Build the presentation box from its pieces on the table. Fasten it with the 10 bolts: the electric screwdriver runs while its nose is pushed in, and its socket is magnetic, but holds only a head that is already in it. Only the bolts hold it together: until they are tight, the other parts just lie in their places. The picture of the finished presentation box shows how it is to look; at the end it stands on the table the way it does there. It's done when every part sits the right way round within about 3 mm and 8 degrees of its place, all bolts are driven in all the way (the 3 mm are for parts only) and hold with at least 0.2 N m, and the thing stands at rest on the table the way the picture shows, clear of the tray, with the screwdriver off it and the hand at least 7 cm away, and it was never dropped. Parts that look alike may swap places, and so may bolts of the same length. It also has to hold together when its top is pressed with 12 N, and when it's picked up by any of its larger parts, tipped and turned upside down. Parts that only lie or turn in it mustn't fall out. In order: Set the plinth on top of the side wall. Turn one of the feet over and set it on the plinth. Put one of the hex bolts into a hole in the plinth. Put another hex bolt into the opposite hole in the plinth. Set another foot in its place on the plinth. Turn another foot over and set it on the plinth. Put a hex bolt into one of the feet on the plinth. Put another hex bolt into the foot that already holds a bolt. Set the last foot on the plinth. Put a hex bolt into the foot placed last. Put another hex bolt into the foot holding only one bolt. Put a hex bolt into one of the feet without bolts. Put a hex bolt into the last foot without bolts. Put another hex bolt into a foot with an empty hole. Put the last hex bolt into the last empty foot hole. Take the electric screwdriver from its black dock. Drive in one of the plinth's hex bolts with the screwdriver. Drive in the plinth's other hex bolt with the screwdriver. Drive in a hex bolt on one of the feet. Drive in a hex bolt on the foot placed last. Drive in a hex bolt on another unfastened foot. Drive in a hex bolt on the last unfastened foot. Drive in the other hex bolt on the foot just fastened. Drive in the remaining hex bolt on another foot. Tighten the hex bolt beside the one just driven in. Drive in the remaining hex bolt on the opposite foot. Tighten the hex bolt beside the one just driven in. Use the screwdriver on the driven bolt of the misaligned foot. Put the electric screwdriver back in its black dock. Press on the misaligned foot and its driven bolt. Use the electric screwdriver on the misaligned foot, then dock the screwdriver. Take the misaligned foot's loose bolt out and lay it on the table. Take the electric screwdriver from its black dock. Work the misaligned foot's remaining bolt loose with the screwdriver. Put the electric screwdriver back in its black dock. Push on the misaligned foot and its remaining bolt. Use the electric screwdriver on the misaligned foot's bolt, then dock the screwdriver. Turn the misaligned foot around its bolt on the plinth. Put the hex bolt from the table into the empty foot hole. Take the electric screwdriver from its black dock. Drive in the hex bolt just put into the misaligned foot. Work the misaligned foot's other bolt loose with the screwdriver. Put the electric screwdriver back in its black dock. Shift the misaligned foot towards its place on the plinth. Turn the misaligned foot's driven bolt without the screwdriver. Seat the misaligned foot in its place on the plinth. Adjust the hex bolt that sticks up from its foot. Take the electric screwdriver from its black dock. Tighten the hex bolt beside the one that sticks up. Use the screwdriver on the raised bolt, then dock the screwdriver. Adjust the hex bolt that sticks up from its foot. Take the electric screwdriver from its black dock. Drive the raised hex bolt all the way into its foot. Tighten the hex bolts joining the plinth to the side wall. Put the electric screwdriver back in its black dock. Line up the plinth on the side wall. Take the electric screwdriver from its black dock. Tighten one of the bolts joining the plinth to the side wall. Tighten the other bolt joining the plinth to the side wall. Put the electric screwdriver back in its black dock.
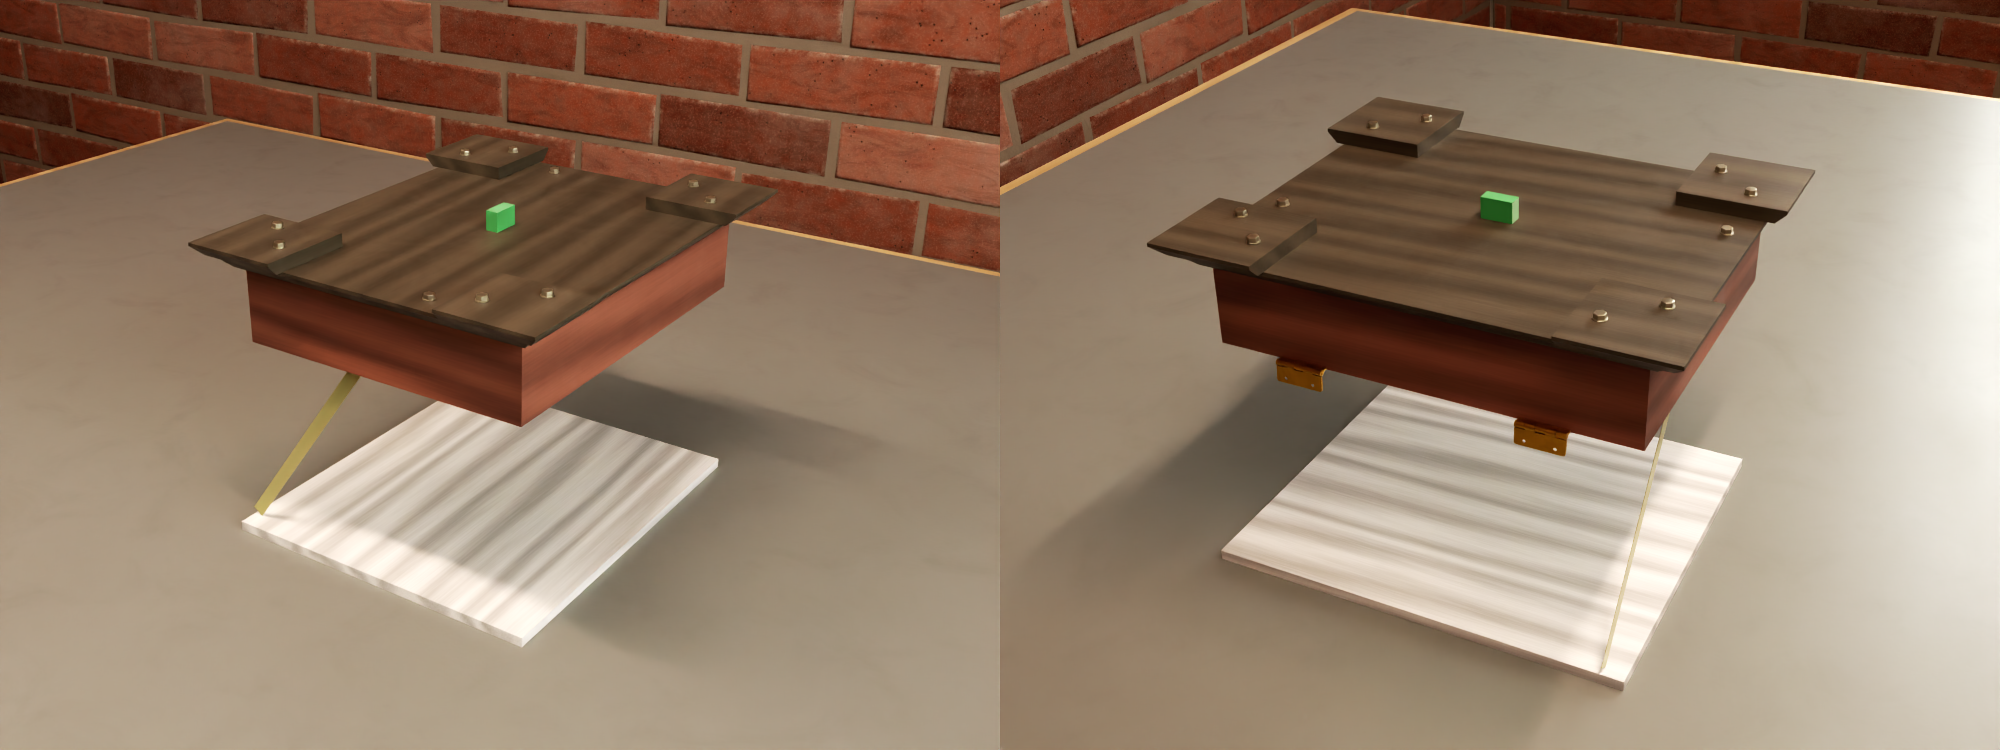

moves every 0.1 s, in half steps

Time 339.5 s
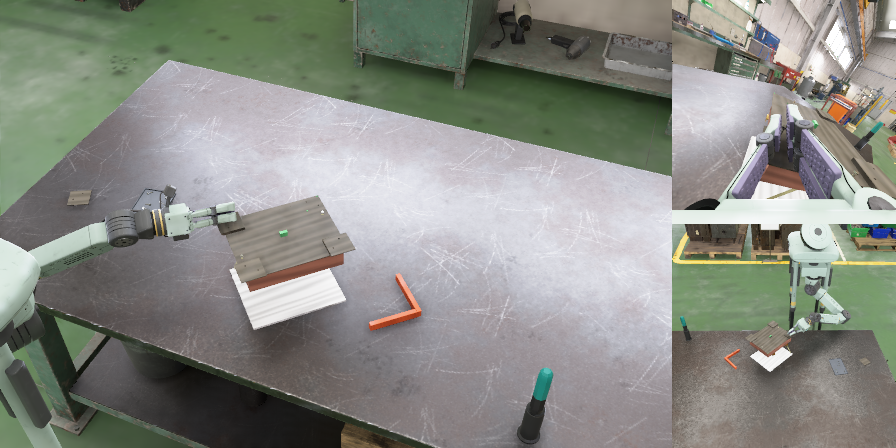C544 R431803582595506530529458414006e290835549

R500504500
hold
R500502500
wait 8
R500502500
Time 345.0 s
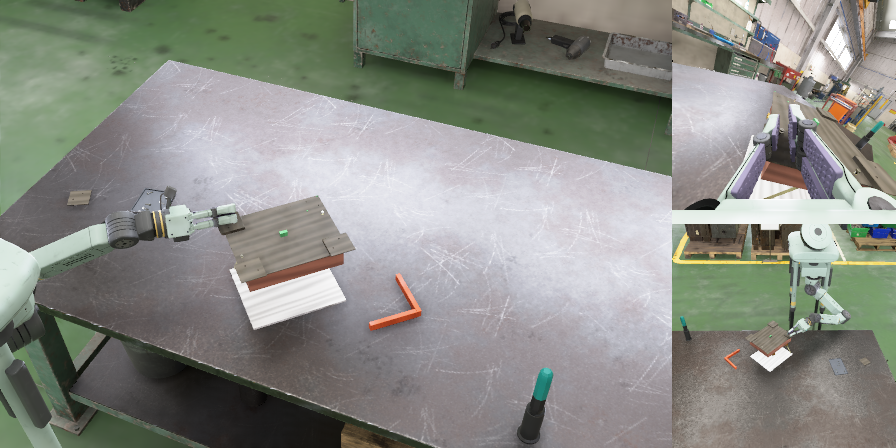C544 R431804582595506530529458414011e290835548

hold
hold
hold
hold
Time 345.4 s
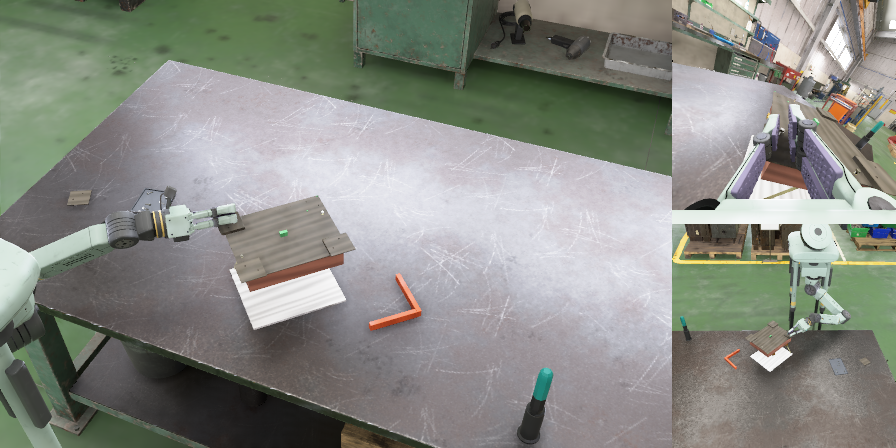C544 R431804582595506530529458414011e290835548

hold
hold
hold
hold
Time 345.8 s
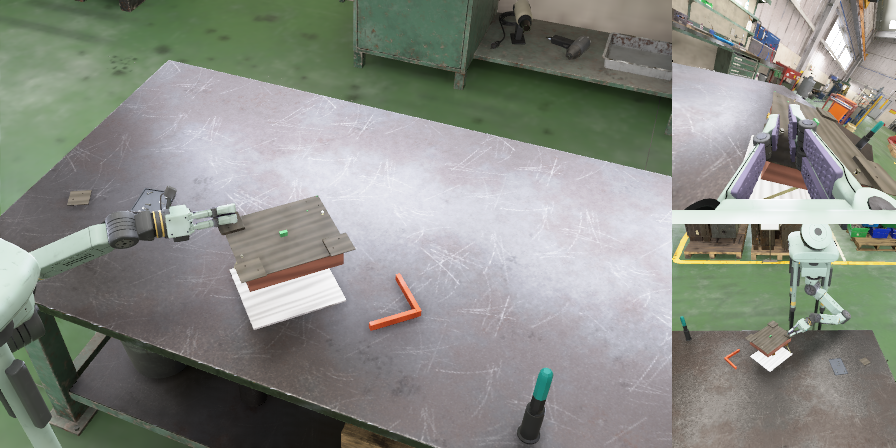C544 R431804582595506530529458414011e290835548

hold
hold
hold
hold
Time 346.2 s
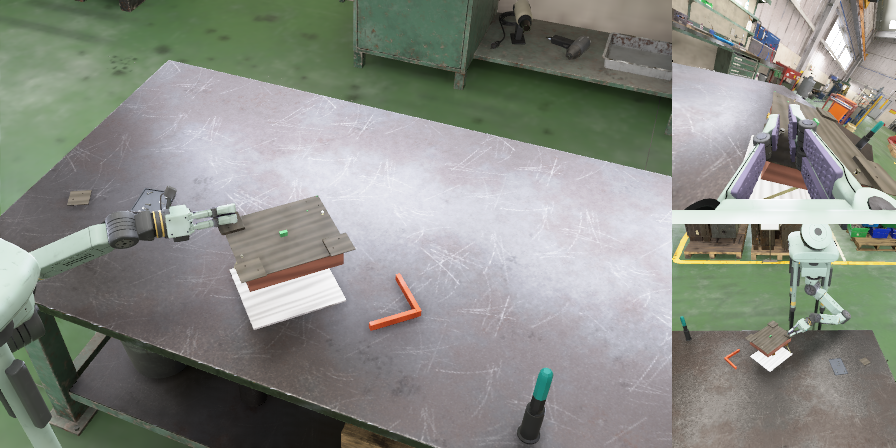C544 R431804582595506530529458414011e290835548

hold
hold
hold
hold
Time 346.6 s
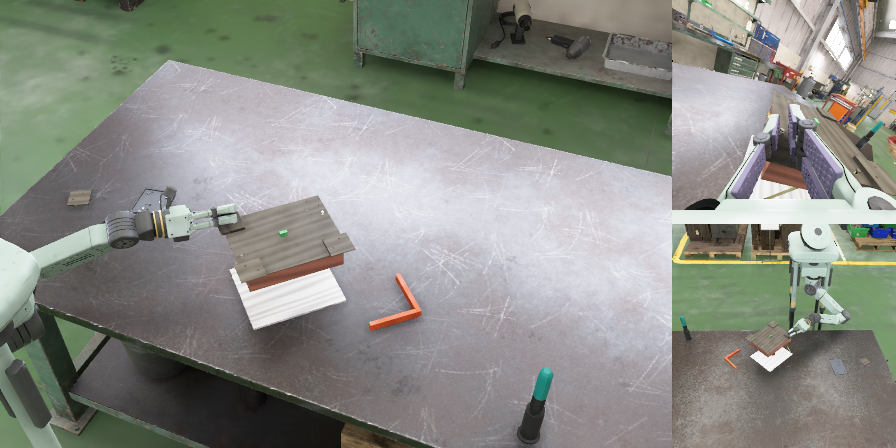C544 R431804582595506530529458414011e290835548

hold
hold
hold
hold
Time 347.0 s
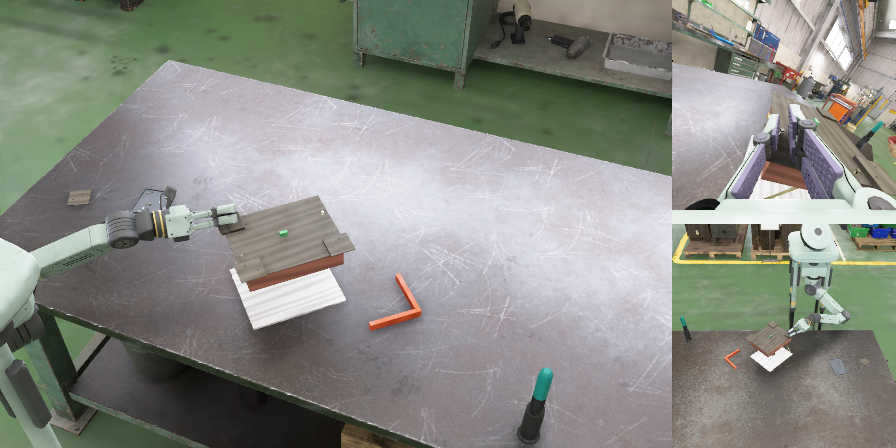C544 R431804582595506530529458414011e290835548

hold
hold
hold
hold
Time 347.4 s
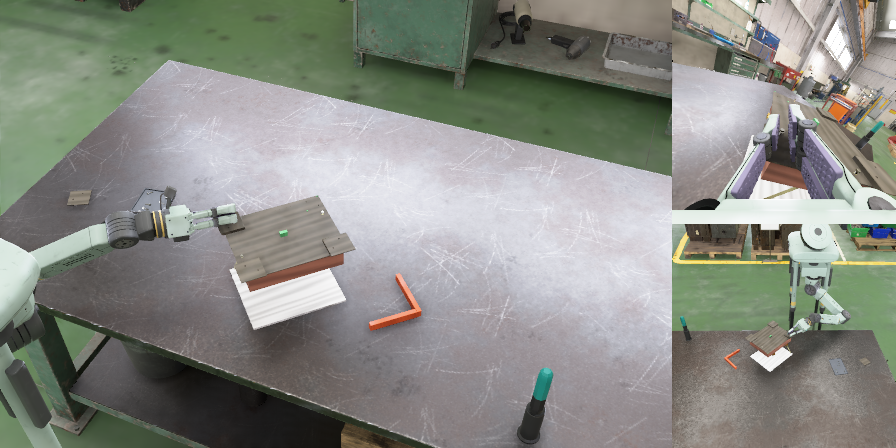C544 R431804582595506530529458414011e290835548

hold
hold
hold
hold
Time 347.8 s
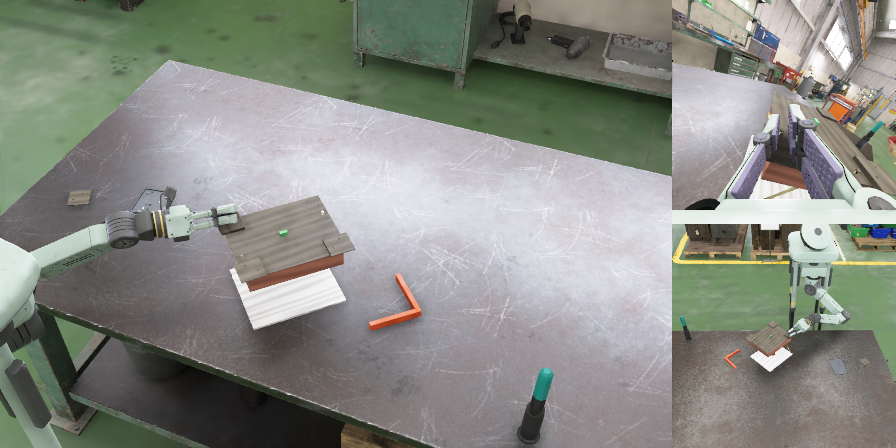C544 R431804582595506530529458414011e290835548

hold
hold
hold
hold
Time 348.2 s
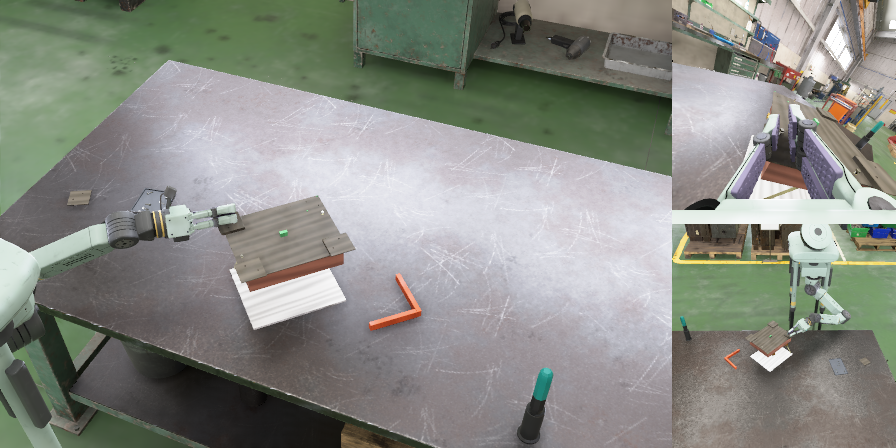C544 R431804582595506530529458414011e290835548

hold
hold
hold
hold
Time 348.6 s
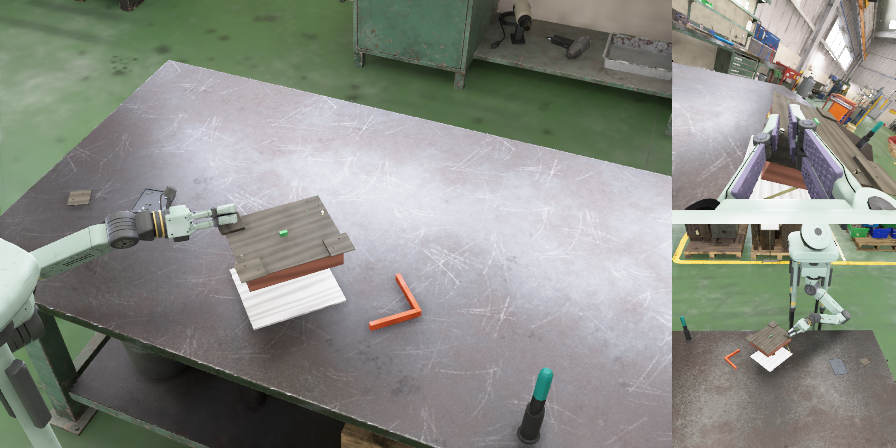C544 R431804582595506530529458414011e290835548

hold
hold
hold
hold
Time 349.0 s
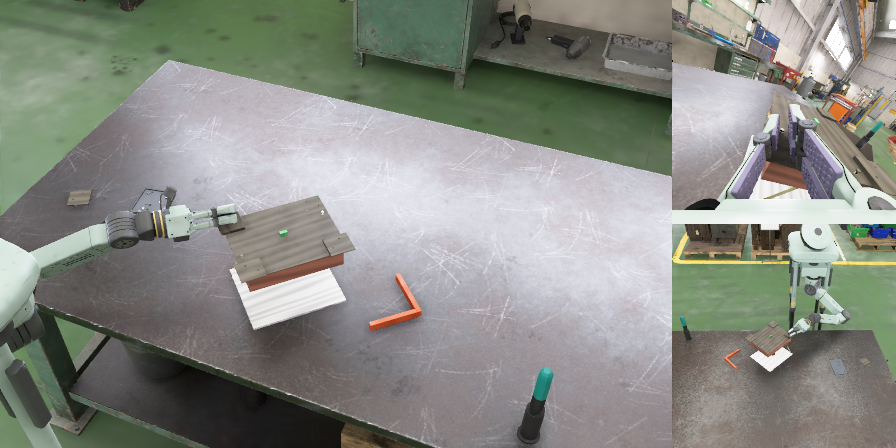C544 R431804582595506530529458414011e290835548

hold
hold
hold
hold
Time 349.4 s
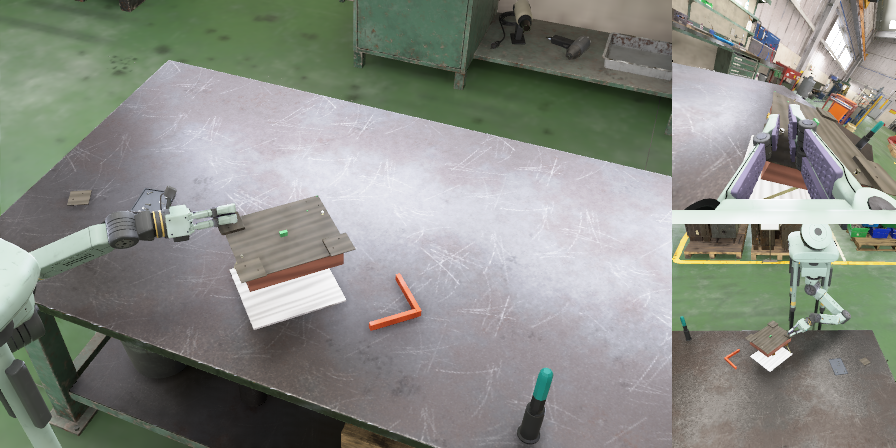C544 R431804582595506530529458414011e290835548

hold
hold
hold
hold
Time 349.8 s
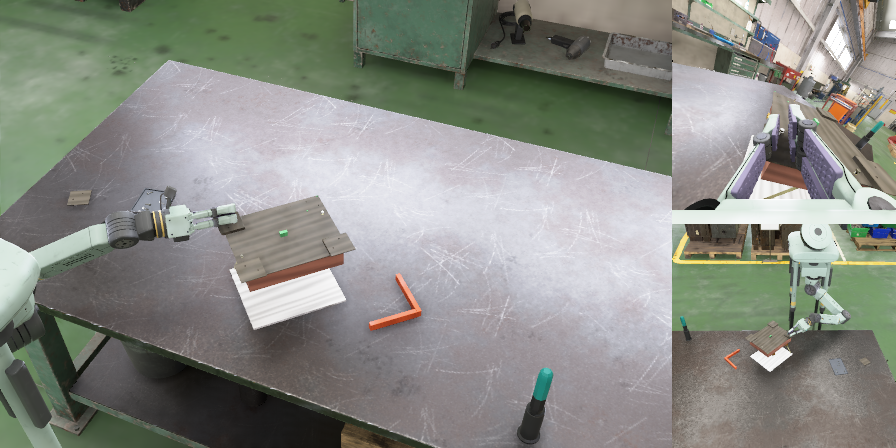C544 R431804582595506530529458414011e290835548

hold
hold
hold
hold
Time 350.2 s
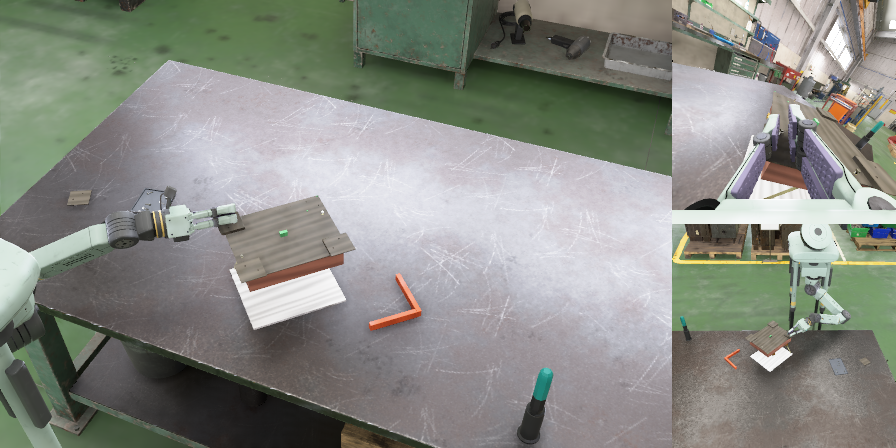C544 R431804582595506530529458414011e290835548

hold
hold
hold
hold
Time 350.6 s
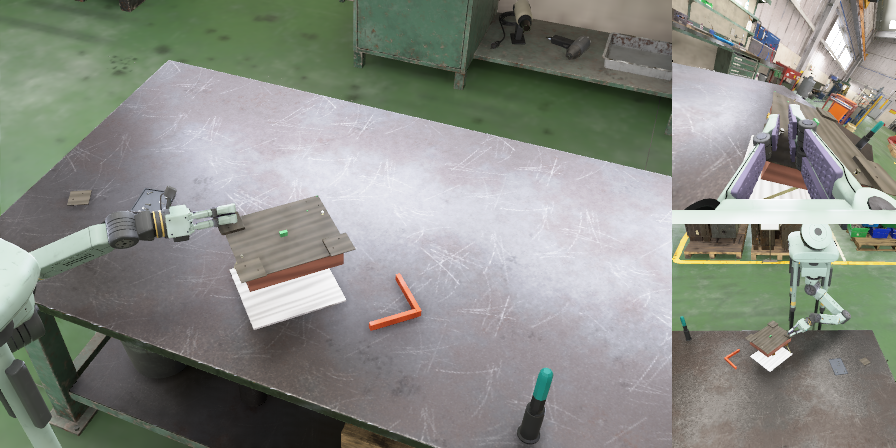C544 R431804582595506530529458414011e290835548

hold
hold
hold
hold
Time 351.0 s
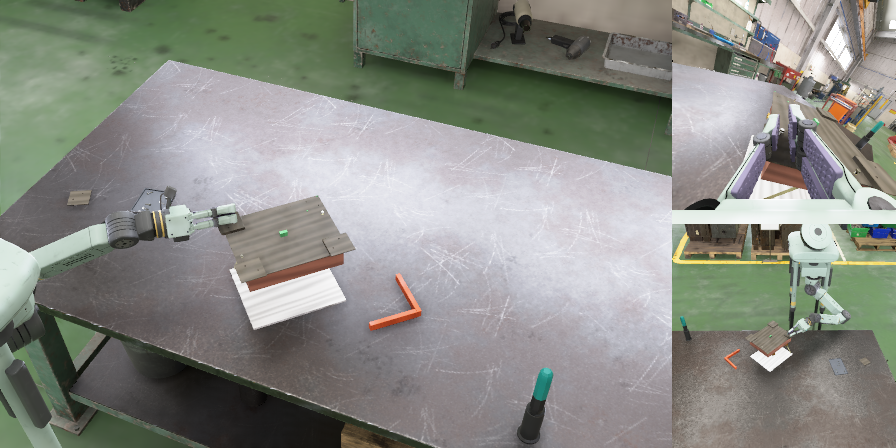C544 R431804582595506530529458414011e290835548

hold
hold
hold
hold
